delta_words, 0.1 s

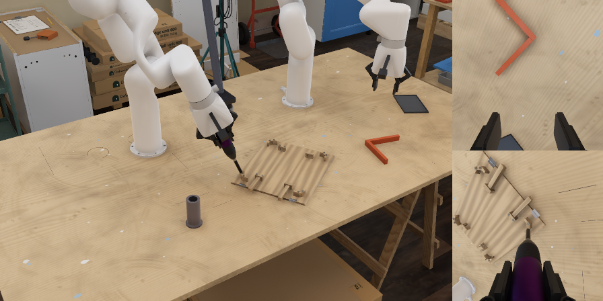R -12 800 1324, 35 91 21, -87 40 -28, 35. L 549 793 1650, 0 100 0, -89 0 47, 60. Camera 983, 0 54 84, 100 0 0

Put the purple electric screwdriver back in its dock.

R up 12 near 2 tipaway 0 close 34 L right 0
